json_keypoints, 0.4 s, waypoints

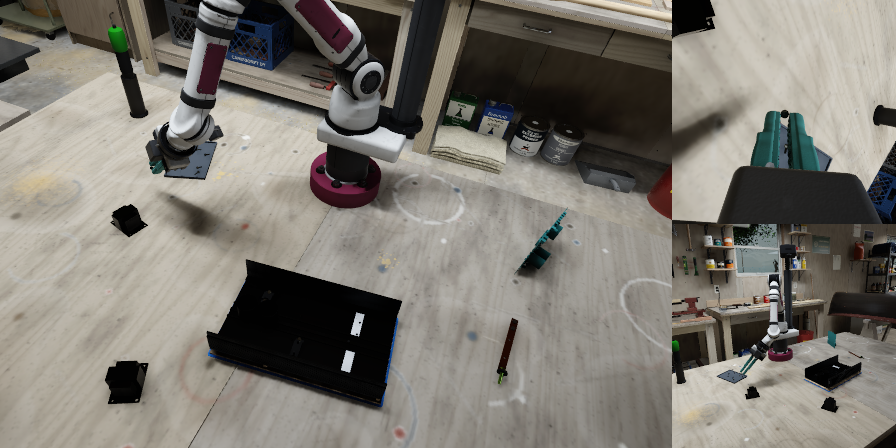R 221 -358 843, -19 -64 -74, -49 -59 64, 6. Camera 760 214 1432, -67 -20 -72, -36 93 8
{"arm": {"points": [243.8, -280.8, 932.3, 227.0, -350.1, 834.9, 214.2, -365.6, 851.6]}}

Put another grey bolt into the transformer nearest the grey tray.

{"arm": {"points": [304.9, -276.8, 946.7, 297.6, -340.7, 844.9, 279.3, -345.6, 851.3]}}
